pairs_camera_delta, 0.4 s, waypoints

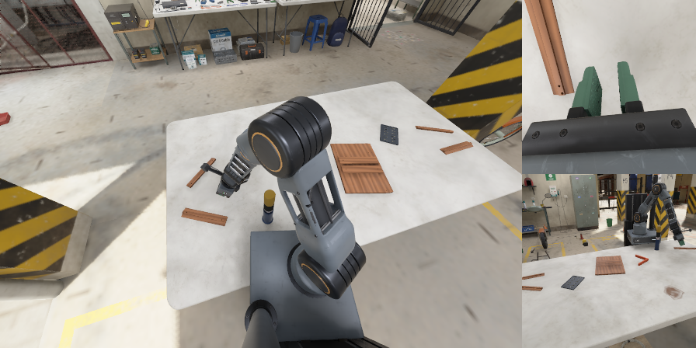R -163 66 730, -45 41 79, 17 -83 53, 23. Base. Camera 733, 0 -55 -83

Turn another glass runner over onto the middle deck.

position x=-85 y=+83 z=-16 rotation rx=+0.9 ry=-4.6 rz=+5.1 | base forward=+0 left=+0 turn_left=+0.0
